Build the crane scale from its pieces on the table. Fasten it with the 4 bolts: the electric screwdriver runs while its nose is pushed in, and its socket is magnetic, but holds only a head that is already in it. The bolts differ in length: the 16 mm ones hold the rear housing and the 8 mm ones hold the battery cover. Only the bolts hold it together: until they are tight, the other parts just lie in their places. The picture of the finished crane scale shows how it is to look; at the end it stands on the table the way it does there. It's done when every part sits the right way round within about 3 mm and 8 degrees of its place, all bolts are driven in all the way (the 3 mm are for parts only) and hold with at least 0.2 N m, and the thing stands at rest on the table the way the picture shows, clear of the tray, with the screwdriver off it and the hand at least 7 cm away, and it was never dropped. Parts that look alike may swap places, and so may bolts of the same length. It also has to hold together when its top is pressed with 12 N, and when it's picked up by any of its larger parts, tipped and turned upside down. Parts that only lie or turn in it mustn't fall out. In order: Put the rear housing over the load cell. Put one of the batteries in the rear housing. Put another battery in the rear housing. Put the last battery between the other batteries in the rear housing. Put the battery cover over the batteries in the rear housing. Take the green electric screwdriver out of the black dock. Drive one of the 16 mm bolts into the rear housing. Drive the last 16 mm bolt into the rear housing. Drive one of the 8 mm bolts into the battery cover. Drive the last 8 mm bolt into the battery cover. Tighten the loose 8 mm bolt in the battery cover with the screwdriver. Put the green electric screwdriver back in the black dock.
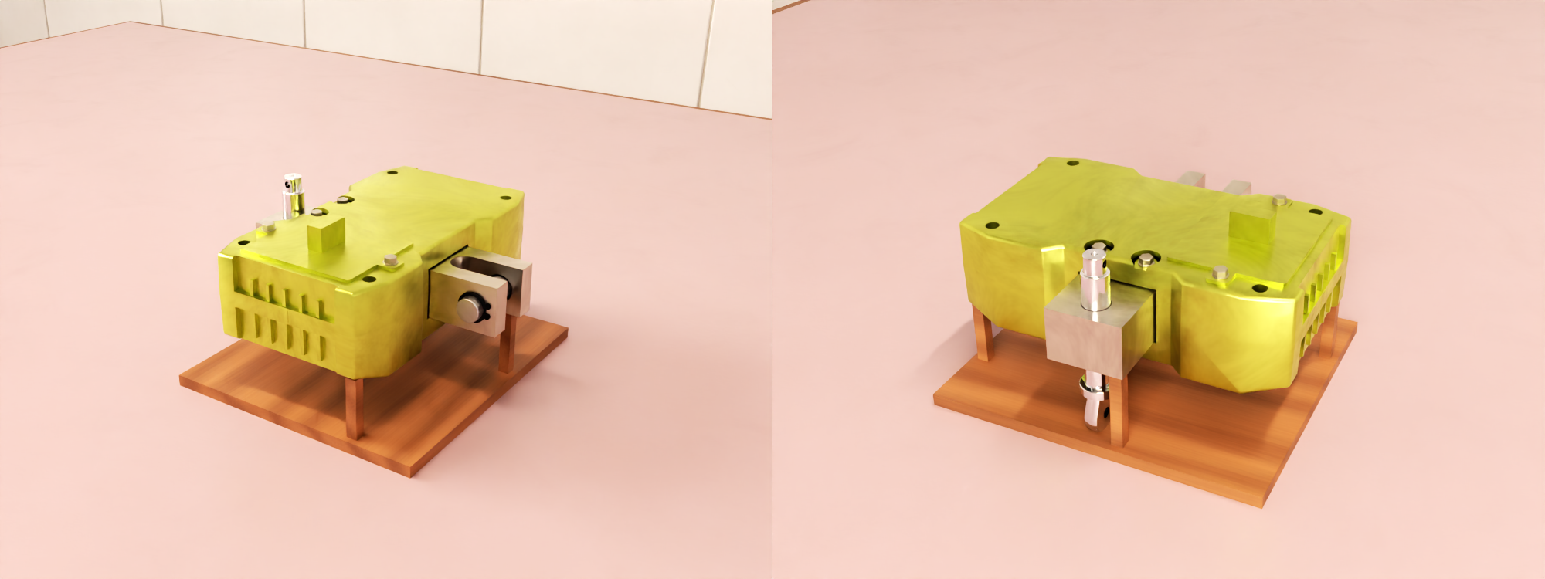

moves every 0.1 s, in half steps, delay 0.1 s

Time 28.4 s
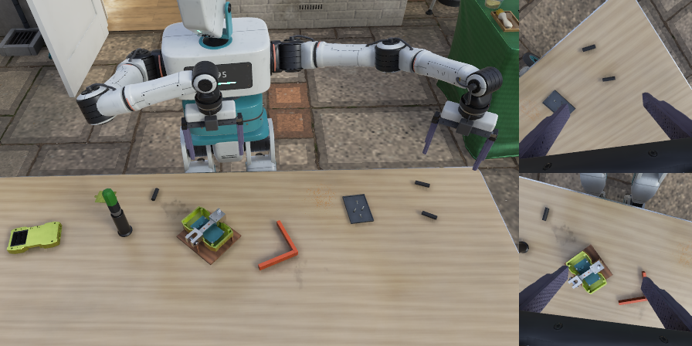C548 R465719466501600501600499510128e393672467 L633724463501600500588499453128e593677523

hold
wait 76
R498500500500500500484 L500502500500500500460
R489502498500502500500 L500510500500500500460
R477504497500506500500e473490508 L500520500500500500460
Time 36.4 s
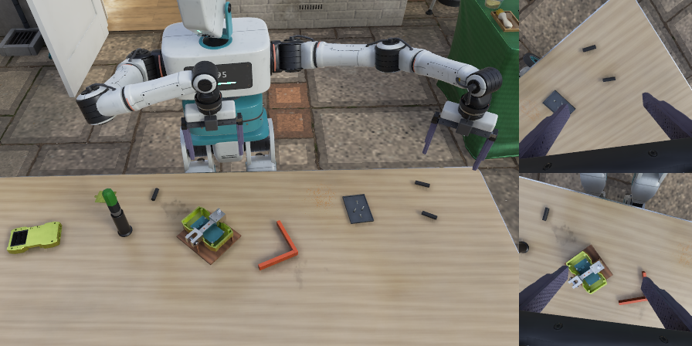C548 R465719466501600501600499510128e393672467 L633724463501600500588499453128e593677523

R454508494500510500500e447476518 L498538500500500500460
R432510490500514500500e426474527 L497558503500500500461
R415510488500520500500 L500574502
R405510486500522500500 L504584499
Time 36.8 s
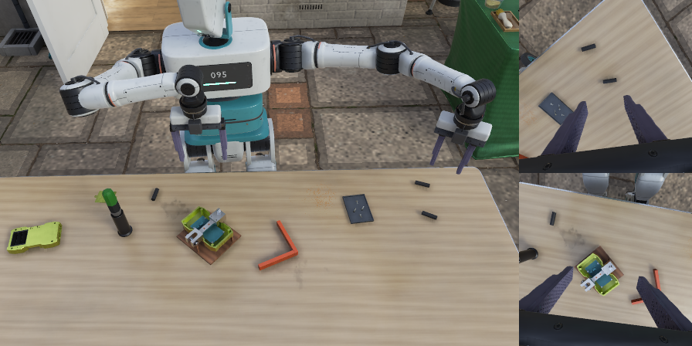C548 R453721464501600500600499500112e382669470 L632735463501600500588499453064e595681526

R397512486502522500500e408518539 L501588496
R392512485502522502500 L502588498
R397512486500522502500 L498590500
R400512485500522502500 L498592502
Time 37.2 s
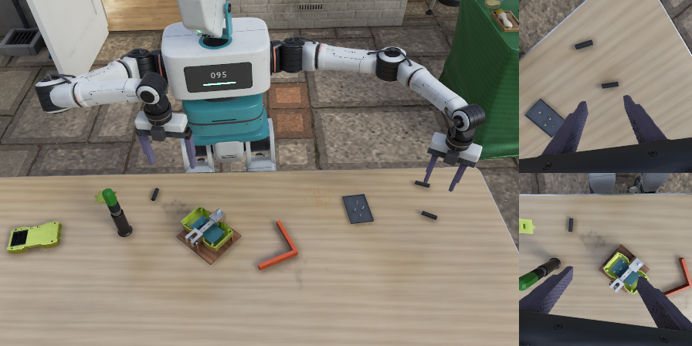C548 R430724461502600501599498483112e361673479 L633754463501600500588500453064e597687528

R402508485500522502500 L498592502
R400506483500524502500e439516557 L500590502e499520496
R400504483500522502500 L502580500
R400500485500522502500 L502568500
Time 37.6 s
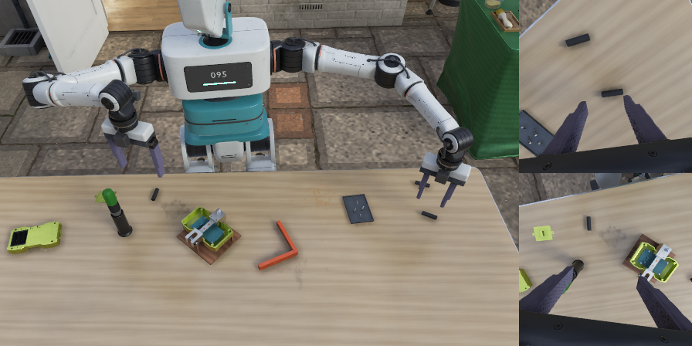C548 R408726457502600500594498466112e346678491 L632775463501600501588500453064e597693527

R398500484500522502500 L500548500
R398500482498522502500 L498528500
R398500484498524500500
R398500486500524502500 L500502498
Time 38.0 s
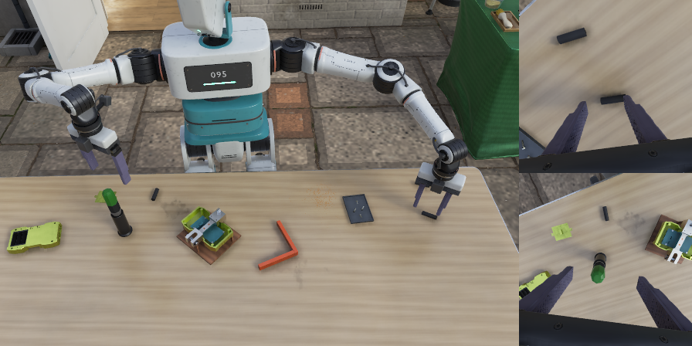C548 R385726453502600500587498451112e336683503 L632784463501600500588500453064e596697525

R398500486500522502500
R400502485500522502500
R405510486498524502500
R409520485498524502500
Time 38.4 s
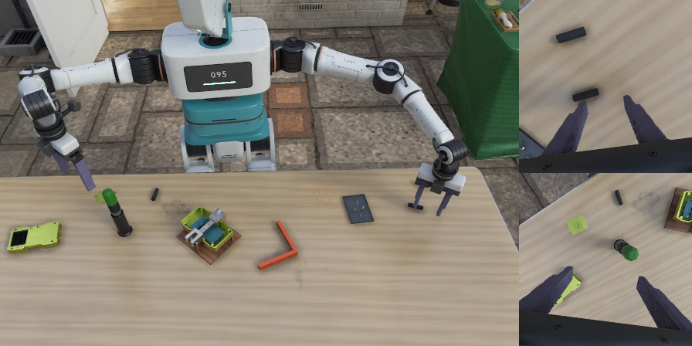C548 R363726450502600500577499436112e331686512 L632784463501600500588500453064e596697525

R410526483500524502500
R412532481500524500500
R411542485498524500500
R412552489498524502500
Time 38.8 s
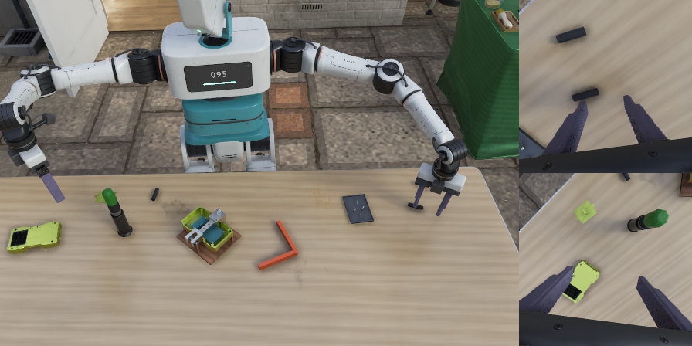C548 R343733447502600500564499423112e329689516 L632784463501600500588499453064e596697525

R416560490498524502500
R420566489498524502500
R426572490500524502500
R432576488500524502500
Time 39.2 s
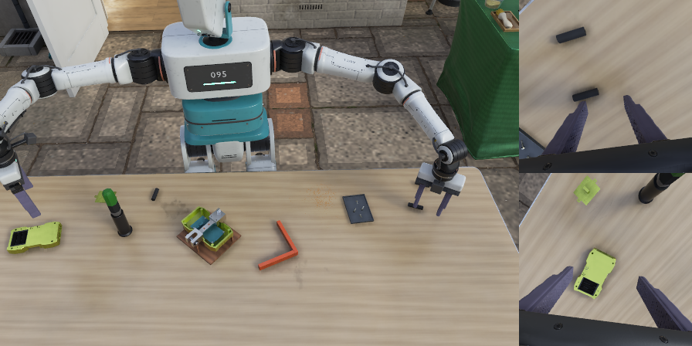C548 R324746445502600500548499412112e329691519 L632784463501600500588499453064e596697525

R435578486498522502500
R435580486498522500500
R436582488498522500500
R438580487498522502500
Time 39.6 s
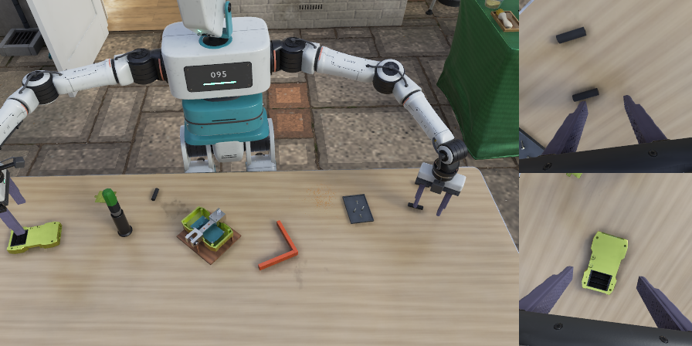C548 R309764443502600500532499405112e330694516 L632784463501600500588499453064e596697525

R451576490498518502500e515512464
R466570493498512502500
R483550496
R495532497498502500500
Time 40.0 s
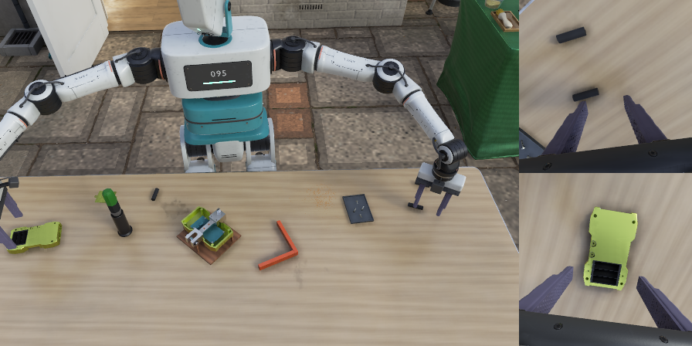C548 R299780442501600500520500402112e333697508 L632784463501600500588500453064e596696525

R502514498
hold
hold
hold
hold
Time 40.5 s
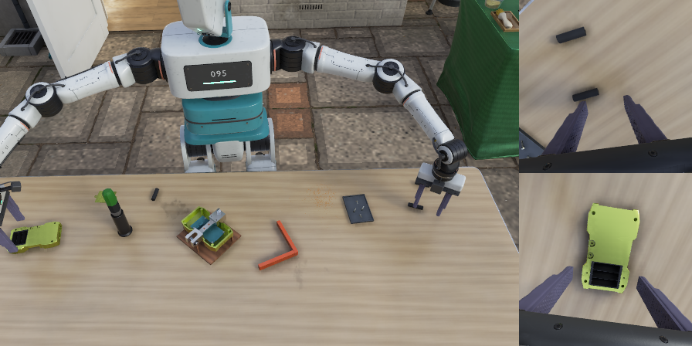C548 R299782441501600499520499402112e333698507 L632784463501600500588499453064e596696525

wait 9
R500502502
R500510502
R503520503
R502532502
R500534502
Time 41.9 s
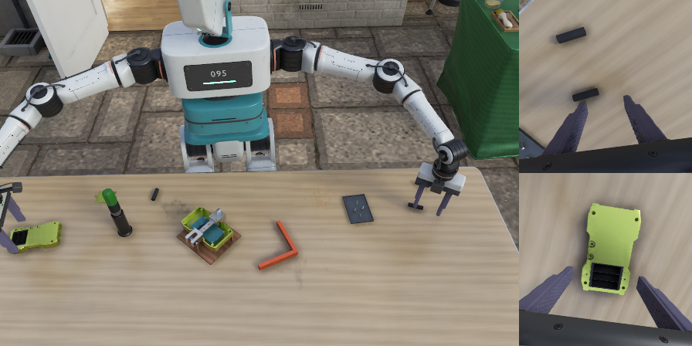C548 R300785442501600499520499402112e333699507 L632784463501600500588499453064e596696525

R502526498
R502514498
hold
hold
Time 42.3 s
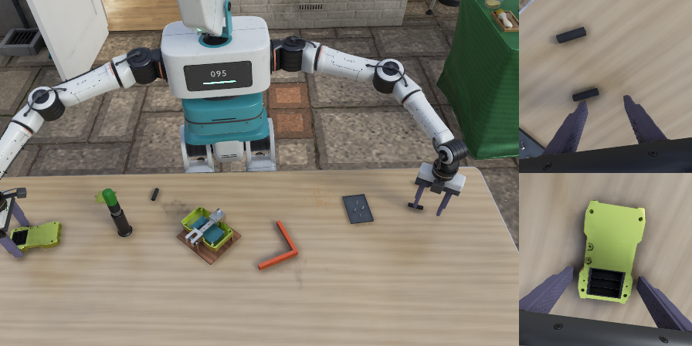C548 R300790442501600499520499402112e334701505 L632784463501600500588499453064e596696525

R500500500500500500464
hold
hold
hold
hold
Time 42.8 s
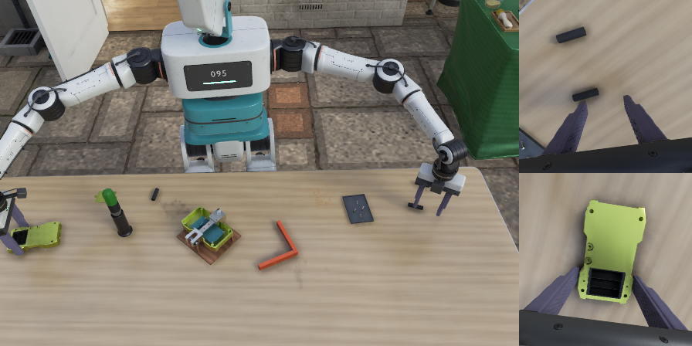C548 R300790442501600499520499402089e335701505 L632784463501600500588499453064e596696525

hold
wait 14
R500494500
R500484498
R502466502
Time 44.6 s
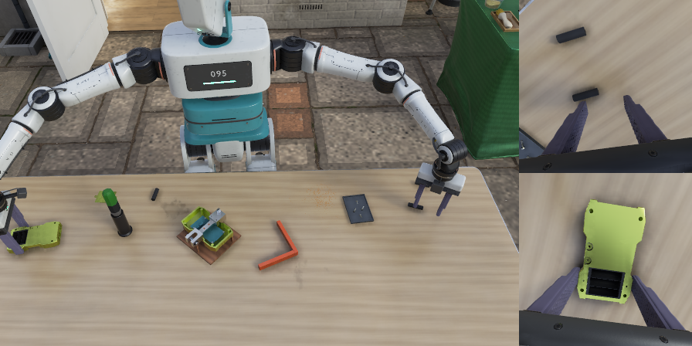C548 R300790442501600499520499402089e334701506 L632784463501600500588499453064e596696525

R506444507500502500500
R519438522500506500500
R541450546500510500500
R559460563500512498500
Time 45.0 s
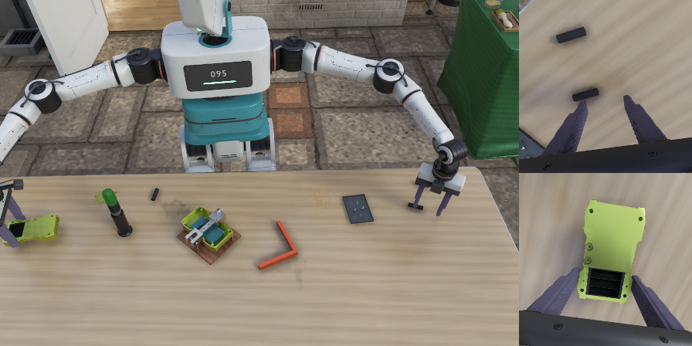C548 R302780444500600499518499402089e331697512 L632784463501600500588499453064e596696525

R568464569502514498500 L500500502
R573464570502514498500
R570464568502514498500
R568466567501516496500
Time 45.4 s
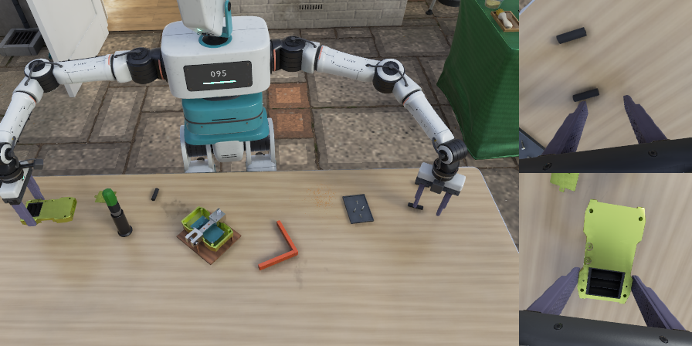C548 R316772458499600498508498400089e326693533 L632784463501600500588499453064e596696525

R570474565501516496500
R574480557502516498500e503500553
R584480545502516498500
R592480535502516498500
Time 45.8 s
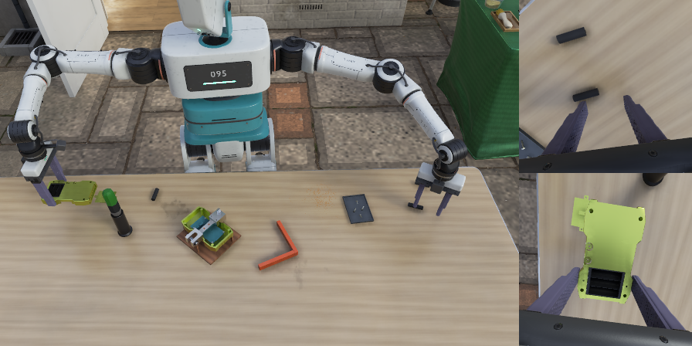C548 R331766472500600498496498400089e326691548 L632784463501600500588499453064e596697525

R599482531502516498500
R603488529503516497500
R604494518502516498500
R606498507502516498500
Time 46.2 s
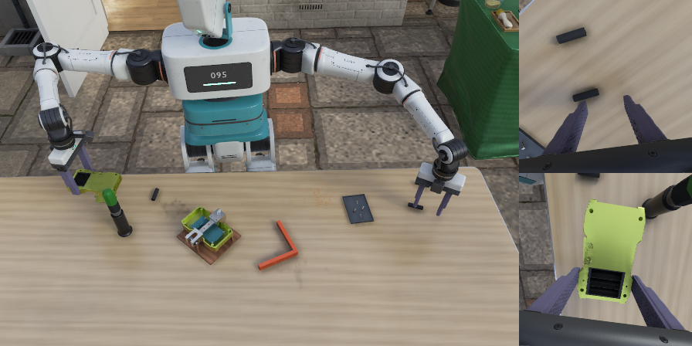C548 R352762480499600499483499401089e326690550 L632784463501600500588499453064e596697525

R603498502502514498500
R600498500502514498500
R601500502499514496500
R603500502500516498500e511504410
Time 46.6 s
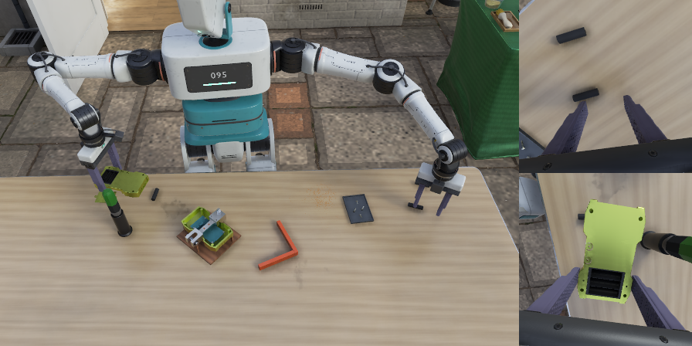C548 R375761481499600499472499404089e326692536 L632784463501600500588499453064e596697525

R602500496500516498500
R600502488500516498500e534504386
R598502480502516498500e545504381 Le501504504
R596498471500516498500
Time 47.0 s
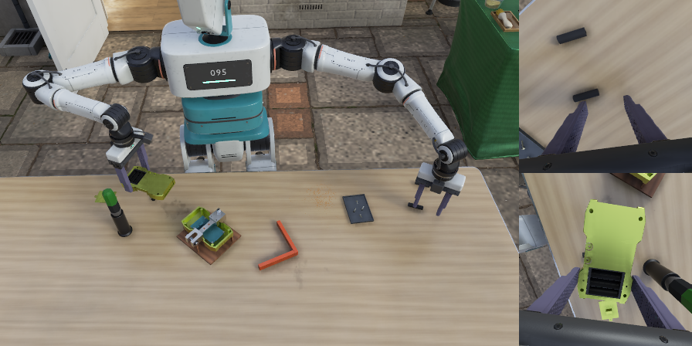C548 R397762480500600499461499408089e331694513 L632784463501600500588500453064e596695525

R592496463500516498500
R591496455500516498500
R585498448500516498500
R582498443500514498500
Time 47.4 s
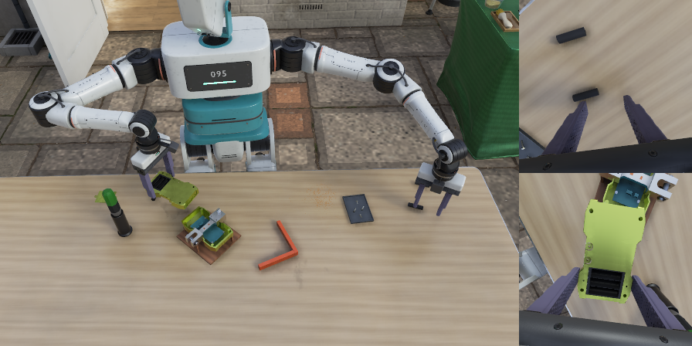C548 R418762472500600500450500414089e345695489 L632784463501600500588499453064e596696525

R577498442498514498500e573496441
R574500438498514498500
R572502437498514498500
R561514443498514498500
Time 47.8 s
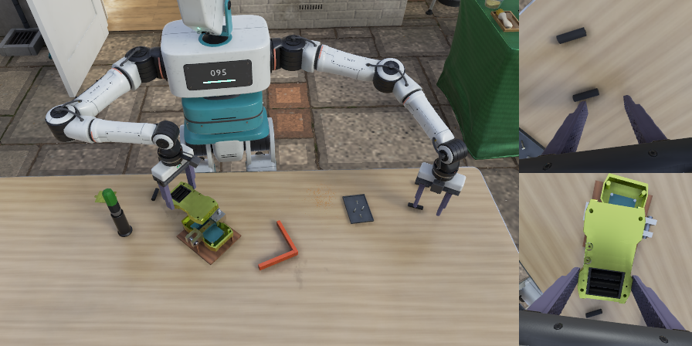C548 R435761459500600500440500420089e362695475 L632784463501600500588499453064e596696525

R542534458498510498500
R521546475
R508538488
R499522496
